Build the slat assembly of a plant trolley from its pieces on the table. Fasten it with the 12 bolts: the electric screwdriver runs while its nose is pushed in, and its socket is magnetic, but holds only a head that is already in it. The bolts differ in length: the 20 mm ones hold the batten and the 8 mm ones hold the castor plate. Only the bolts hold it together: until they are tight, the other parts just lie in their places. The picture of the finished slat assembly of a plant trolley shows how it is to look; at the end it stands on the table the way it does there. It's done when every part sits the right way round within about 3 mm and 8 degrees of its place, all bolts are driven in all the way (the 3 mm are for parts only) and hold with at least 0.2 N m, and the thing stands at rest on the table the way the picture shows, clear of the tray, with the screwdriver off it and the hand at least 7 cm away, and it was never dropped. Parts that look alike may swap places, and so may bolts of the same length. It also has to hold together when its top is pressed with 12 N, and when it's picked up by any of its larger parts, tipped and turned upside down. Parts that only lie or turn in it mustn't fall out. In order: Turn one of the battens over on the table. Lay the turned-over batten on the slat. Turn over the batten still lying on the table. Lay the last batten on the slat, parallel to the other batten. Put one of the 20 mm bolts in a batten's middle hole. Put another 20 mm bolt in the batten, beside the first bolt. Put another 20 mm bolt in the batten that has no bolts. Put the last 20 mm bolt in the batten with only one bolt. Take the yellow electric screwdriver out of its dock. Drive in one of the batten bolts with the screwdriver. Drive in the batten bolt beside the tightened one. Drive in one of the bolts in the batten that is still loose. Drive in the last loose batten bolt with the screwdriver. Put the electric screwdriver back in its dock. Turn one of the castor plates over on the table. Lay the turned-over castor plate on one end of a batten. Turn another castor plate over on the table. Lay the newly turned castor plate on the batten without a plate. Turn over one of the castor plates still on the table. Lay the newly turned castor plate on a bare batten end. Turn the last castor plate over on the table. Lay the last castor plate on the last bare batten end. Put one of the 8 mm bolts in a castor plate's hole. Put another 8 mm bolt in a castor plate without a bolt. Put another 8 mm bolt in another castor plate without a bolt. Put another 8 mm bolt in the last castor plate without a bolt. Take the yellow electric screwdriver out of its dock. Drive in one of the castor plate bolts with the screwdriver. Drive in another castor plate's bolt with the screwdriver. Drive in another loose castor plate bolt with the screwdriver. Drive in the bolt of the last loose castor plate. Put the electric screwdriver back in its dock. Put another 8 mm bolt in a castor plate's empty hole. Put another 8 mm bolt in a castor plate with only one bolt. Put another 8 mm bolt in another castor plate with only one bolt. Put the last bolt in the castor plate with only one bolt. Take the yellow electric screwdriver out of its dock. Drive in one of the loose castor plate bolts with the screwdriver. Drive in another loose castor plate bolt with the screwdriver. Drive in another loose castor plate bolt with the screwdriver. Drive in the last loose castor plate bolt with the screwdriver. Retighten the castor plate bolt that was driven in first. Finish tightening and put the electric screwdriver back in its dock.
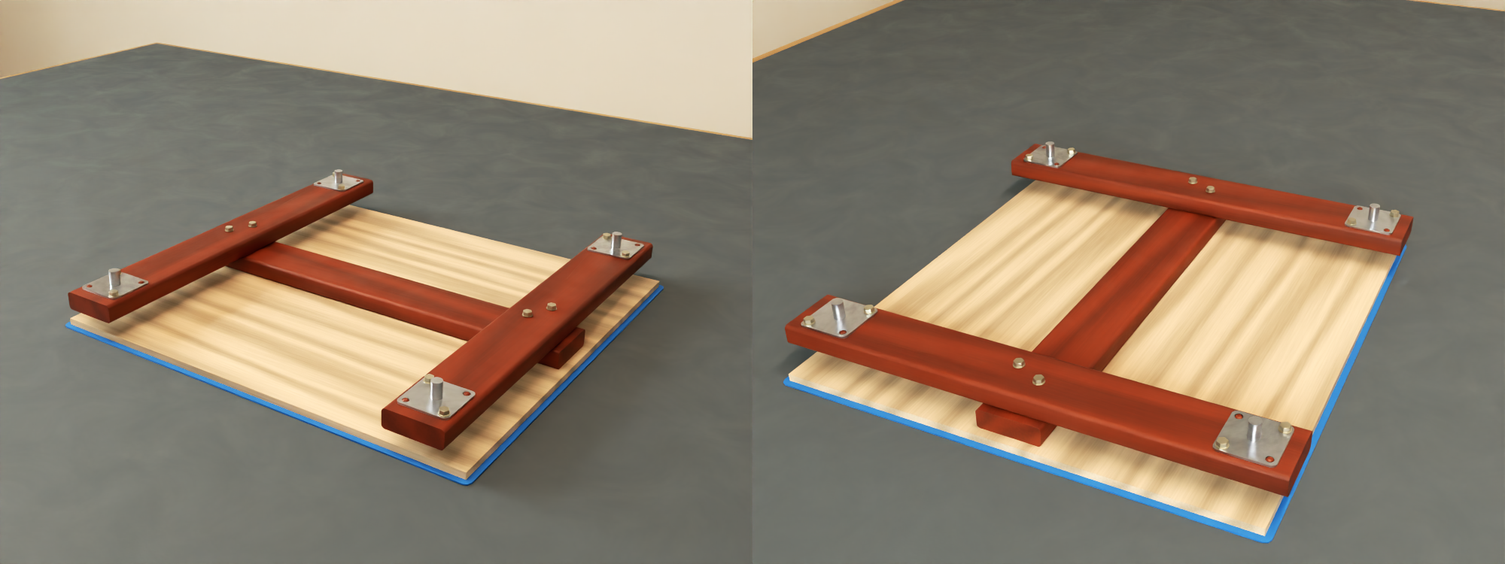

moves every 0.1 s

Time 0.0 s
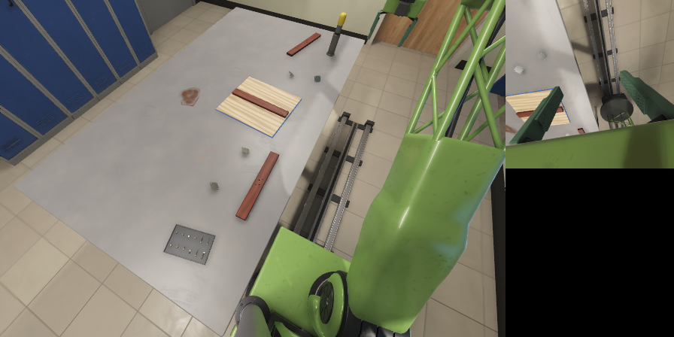C561 R630610456501600498588498452104e597511352 E528560

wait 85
E495497
E474486
E442469
E413453
E397444
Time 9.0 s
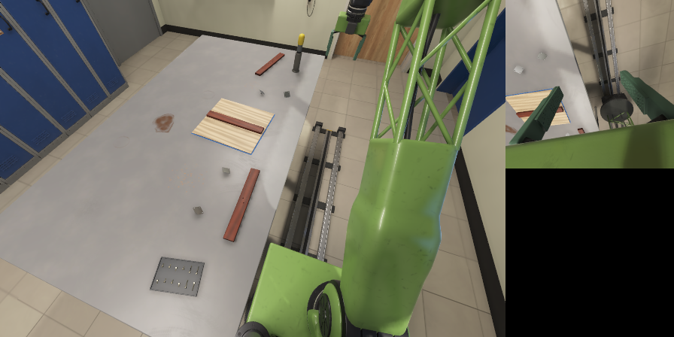C554 R582612476501600499596498471104e571513367 E517554

E402447
E425460
hold
hold
hold
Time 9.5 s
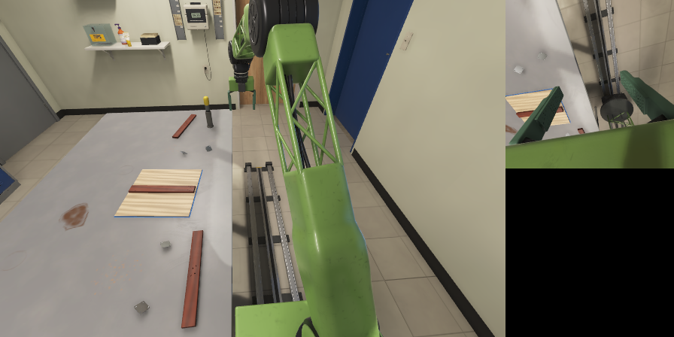C543 R486616485502600499600498508104e516517380 E495542

hold
hold
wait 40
B502500501
B508500505
B516500510
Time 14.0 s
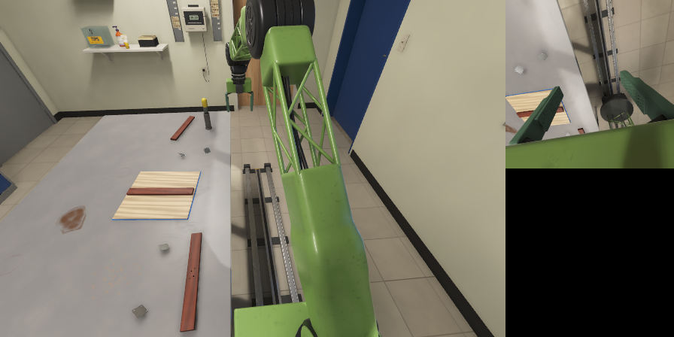C543 R485616485502600499600499509104e515517381 E495542

B525500516
B533499521
B540498526
B546498530
B552497533
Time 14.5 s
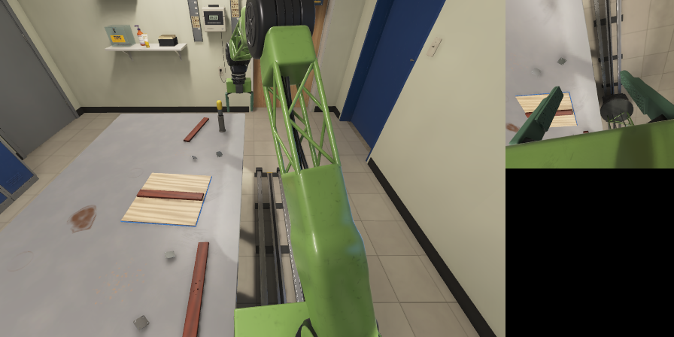C543 R485616485502600499600498509104e515517380 E495542

B557494536
B561492539
B563491541
B564488542
B564486541
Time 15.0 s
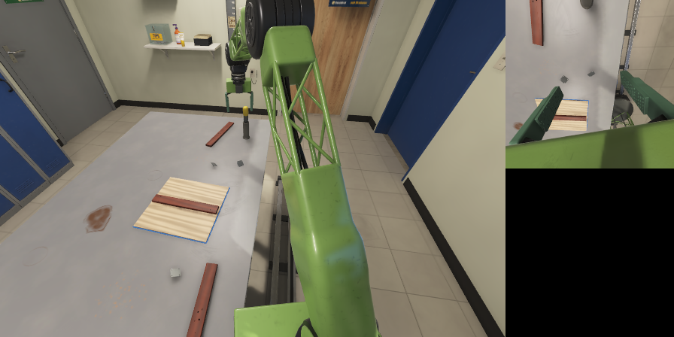C543 R485617485502600499600498509104e515517380 E495542

B564484541
B561482540
B557481538
B552481535
B547482532
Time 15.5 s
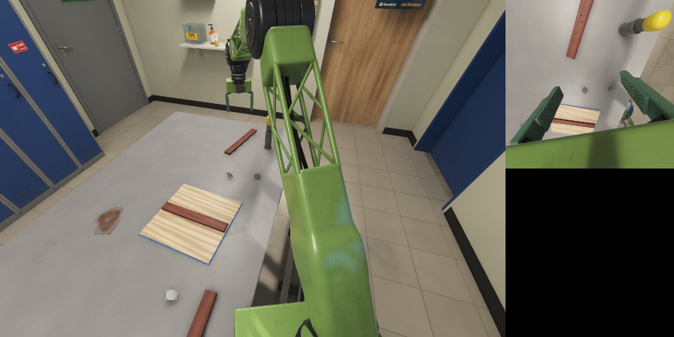C543 R485617485502600499600498509104e515517380 E495542

B541483529
B534485525
B527487520
B520490514
B513494509
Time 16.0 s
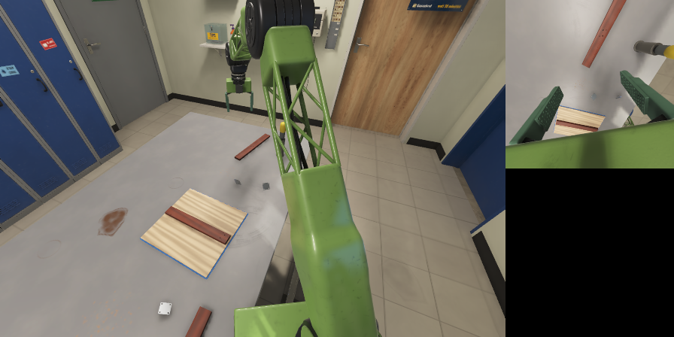C543 R485617485502600499600498509104e515517381 E495542

hold
hold
hold
hold
hold
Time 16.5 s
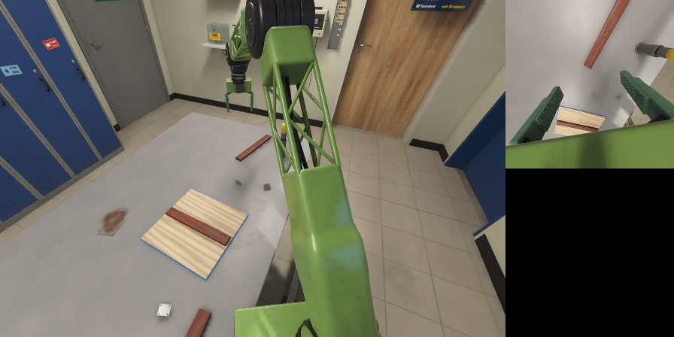C543 R485617485502600499600498509104e515517380 E495542

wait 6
R501501501
R504507505500502500500
R508514511500505500493
R514523518500508500500
R518531521500511500494
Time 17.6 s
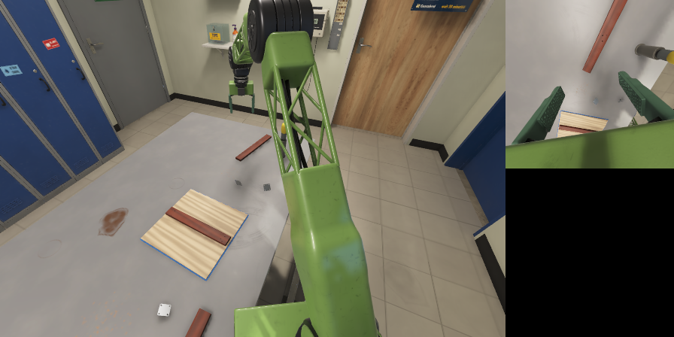C543 R488622490502600499600498501096e516522385 E495542

R521535524500512500500
R522536526500512500493
R523537526500512500500
R522537526501513500495
R522537526501513500500
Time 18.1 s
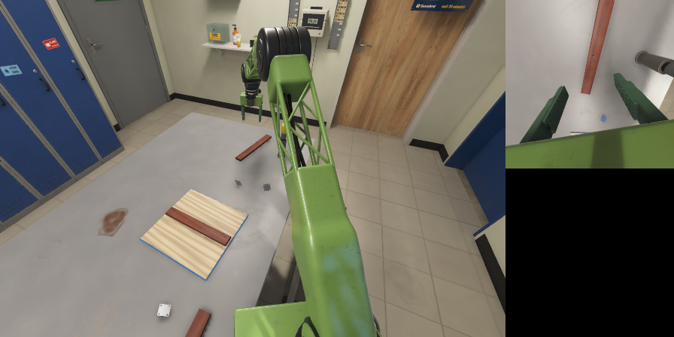C543 R500643504501600499597498477082e522537399 E495542

R523537527500512500494
R523537527500512500500
R523536527501513500494
R523537526501513500500
R521539526500512500495
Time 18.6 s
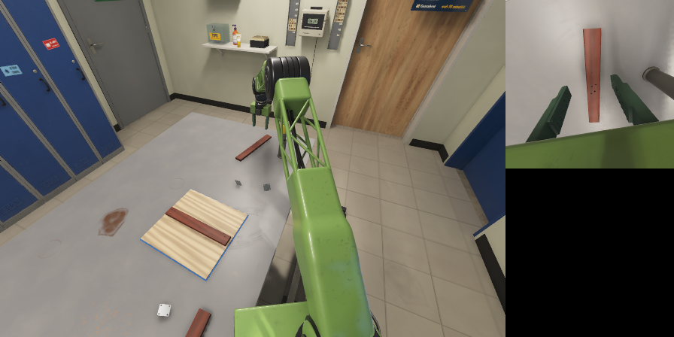C543 R513663520501600498589498454070e528558414 E495542

R521536525500511500500
R519532522501510500497
R514524516501508500500
R509516511501506500500
R504507505
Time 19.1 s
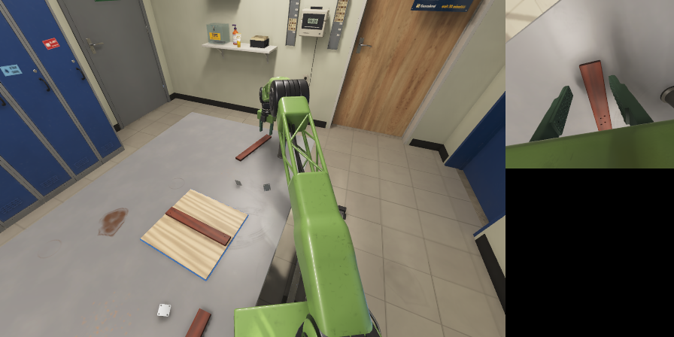C543 R522679530500600498579498439064e533576422 E495542

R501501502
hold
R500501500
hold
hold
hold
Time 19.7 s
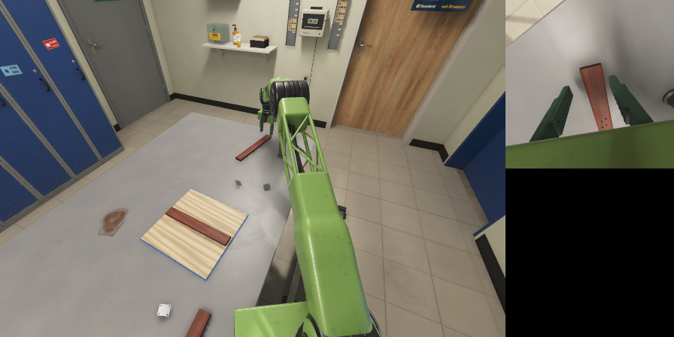C543 R522679531501600499579499439064e533577423 E495542

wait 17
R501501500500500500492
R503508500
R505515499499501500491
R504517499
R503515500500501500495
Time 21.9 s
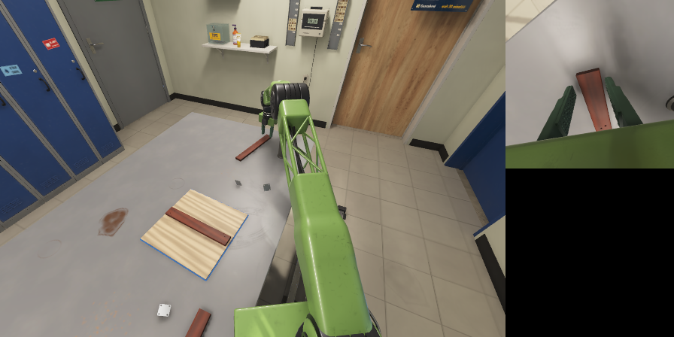C543 R524684530500600498579498438050e534579424 E495542

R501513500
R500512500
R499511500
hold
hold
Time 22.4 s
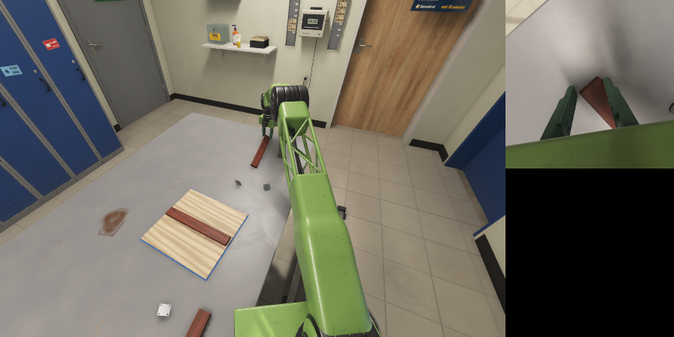C543 R524687531501600497578497438046e534581425 E495542

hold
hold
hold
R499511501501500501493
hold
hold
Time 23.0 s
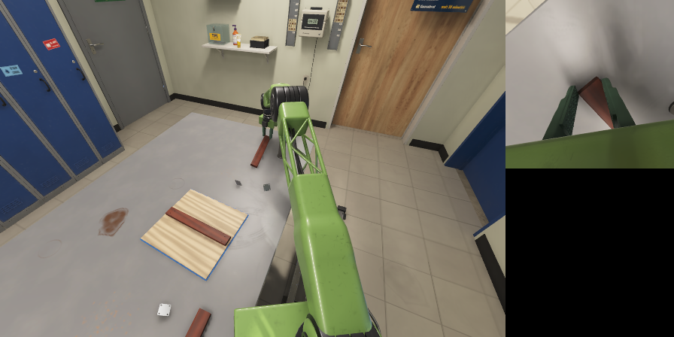C543 R525687531501600497579497438041e534582425 E495542

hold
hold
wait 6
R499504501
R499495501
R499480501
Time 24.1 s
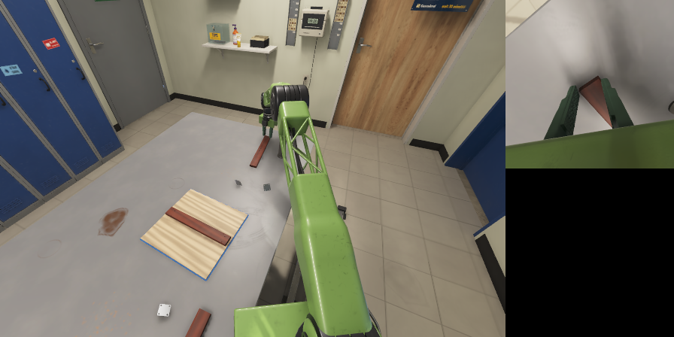C543 R524685530501600497578498438039e534581424 E495542

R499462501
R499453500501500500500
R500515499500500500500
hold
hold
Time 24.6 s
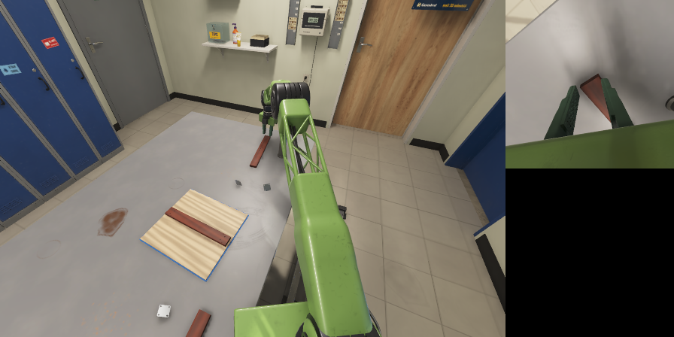C543 R524684530501600497578498438039e535578422 E495542

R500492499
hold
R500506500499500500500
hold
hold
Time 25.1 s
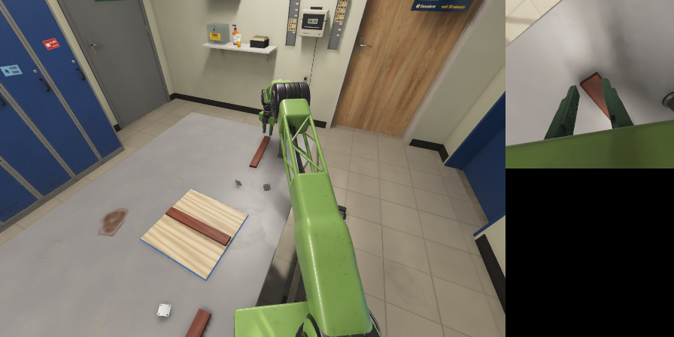C543 R524682531501600498578498438039e534578423 E495542

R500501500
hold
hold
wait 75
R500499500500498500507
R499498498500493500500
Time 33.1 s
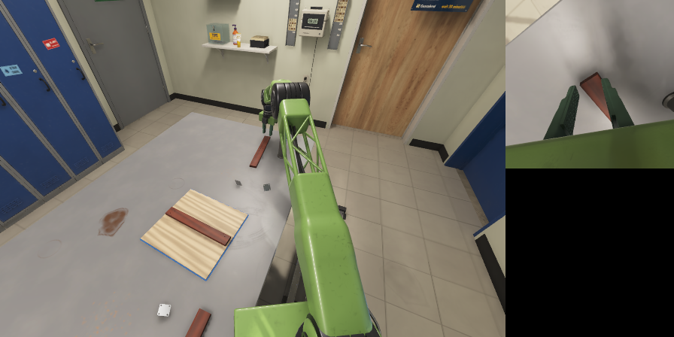C543 R524682531501600497579498439046e534578423 E495542

R498496495500487500512
R498495493501482500500
R499495493501481500506
R499495495500485500500
R499498497500490500500
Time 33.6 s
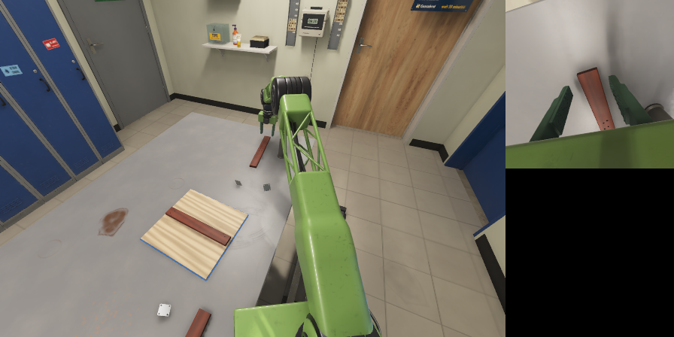C543 R524679528501600499593499463064e534573421 E495542

R499499499500495500500
hold
hold
hold
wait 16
R500502500500500500492
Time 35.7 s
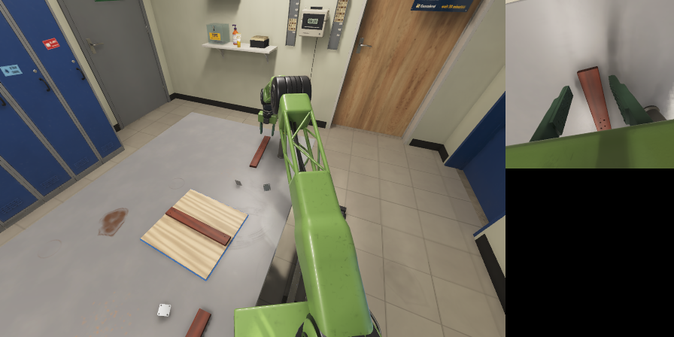C543 R523679527501600499595499469064e534572421 E495542

R500509500
R500516500500500500492
R500517500
R500515500500500500495
R500513500
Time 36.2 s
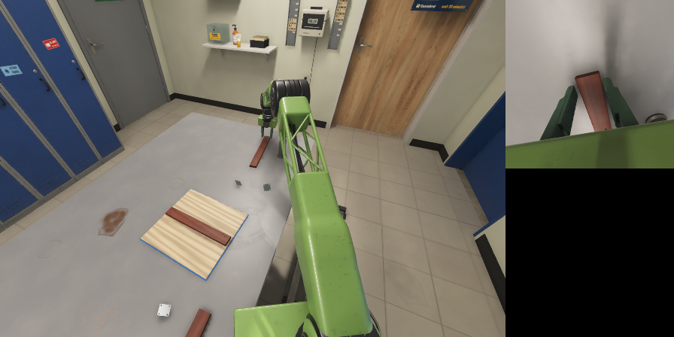C543 R523686527501600499595498469046e534576423 E495542

R500512500
hold
R500502500
hold
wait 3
R500501500500500500493
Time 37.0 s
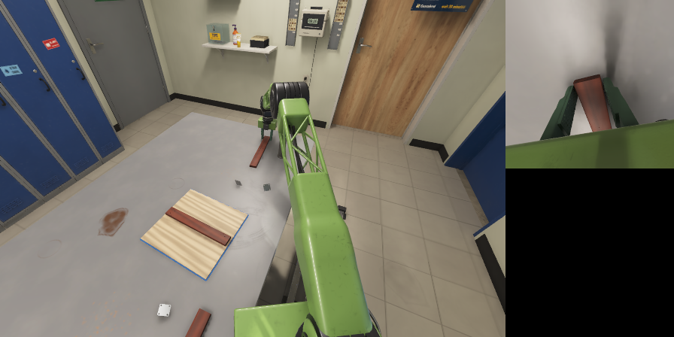C543 R523689527501600499595499469045e534578423 E495542

hold
hold
hold
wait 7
R500493500
R500483500
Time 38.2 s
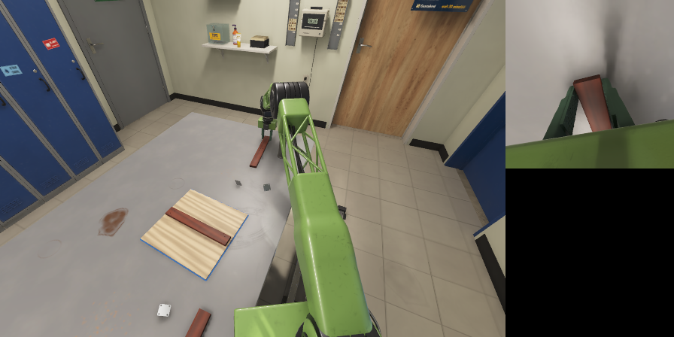C543 R523689527501600499595498469040e534577423 E495542

R499470500
R499460500
R499453500
R500451500
R500450500
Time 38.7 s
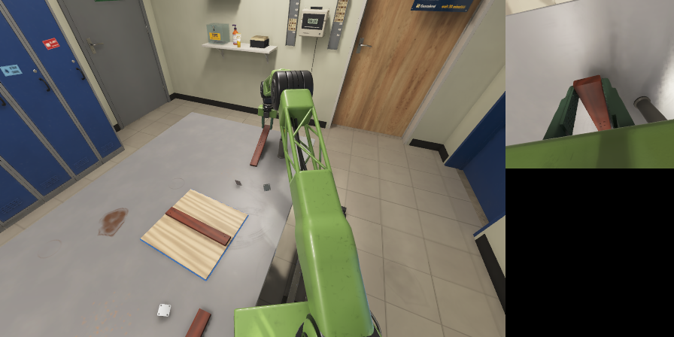C543 R523666527501600499595499469040e534566418 E495542

R500450499
R500450499
R499450499
R500449499502500499500
R501451499505500498500
